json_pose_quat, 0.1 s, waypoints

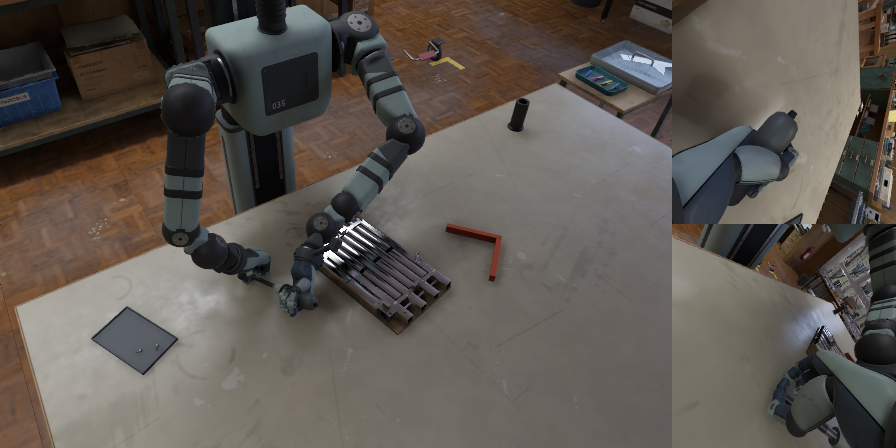R 375 -247 -1, 6 2 -100, -26 96 0, 0, tips 16 33 90, 16 44 92, 5 37 54, -9 36 48. L 520 -258 65, 30 -93 20, -45 4 89, 0, tips 31 -55 85, 17 -28 62, 5 -27 61, -7 -24 57. Base. Camera 1101 -506 939, -59 38 -71, 54 84 1
{"right": {"position": [0.375, -0.247, -0.001], "rotation": [0.032, -0.133, 0.991, 0.006], "gripper": 0.000, "thumb": [0.016, 0.033, 0.090], "index": [0.016, 0.044, 0.092], "middle": [0.005, 0.037, 0.054], "ring": [-0.009, 0.036, 0.048]}, "left": {"position": [0.520, -0.258, 0.065], "rotation": [0.722, 0.632, -0.040, 0.280], "gripper": 0.000, "thumb": [0.031, -0.055, 0.085], "index": [0.017, -0.028, 0.062], "middle": [0.005, -0.027, 0.061], "ring": [-0.007, -0.024, 0.057]}, "base": [0.000, 0.000, 0.000]}

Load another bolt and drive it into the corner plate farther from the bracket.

{"right": {"rotation": [0.034, -0.126, 0.991, 0.005], "thumb": [0.015, 0.036, 0.088], "index": [0.017, 0.040, 0.089], "ring": [-0.008, 0.035, 0.048]}, "left": {"position": [0.509, -0.261, 0.065], "rotation": [0.721, 0.633, -0.042, 0.280], "thumb": [0.029, -0.061, 0.081], "index": [0.019, -0.037, 0.045], "middle": [0.005, -0.037, 0.046], "ring": [-0.008, -0.036, 0.045]}}
